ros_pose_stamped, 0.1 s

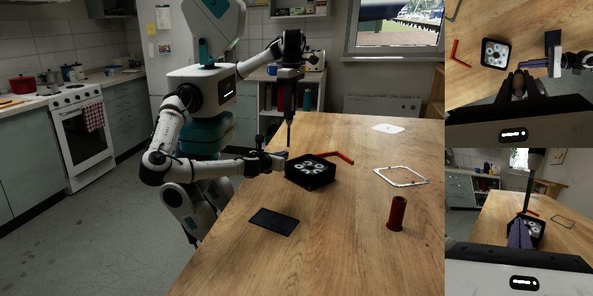R 402 -87 159, 25 94 -22, 97 -26 0, 2. L 414 -78 323, 0 0 -100, -26 -97 0, 29. Base. Camera 588 -1168 650, -35 85 -39, 93 36 -5
right_pose: {position: {x: 0.4020, y: -0.0866, z: 0.1587}, orientation: {x: -0.619, y: -0.475, z: -0.496, w: 0.380}}
right_gripper: {position: 0.0016}
left_pose: {position: {x: 0.4142, y: -0.0778, z: 0.3227}, orientation: {x: 0.992, y: -0.130, z: 0.001, w: 0.001}}
left_gripper: {position: 0.0291}
base: {forward: 0.0000, left: 0.0000, turn_left: 0.000}

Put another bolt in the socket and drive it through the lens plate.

right_pose: {position: {x: 0.4019, y: -0.0865, z: 0.1587}, orientation: {x: -0.619, y: -0.475, z: -0.496, w: 0.380}}
right_gripper: {position: 0.0000}
left_pose: {position: {x: 0.4081, y: -0.0765, z: 0.3133}, orientation: {x: 0.992, y: -0.129, z: 0.001, w: 0.001}}
left_gripper: {position: 0.0003}
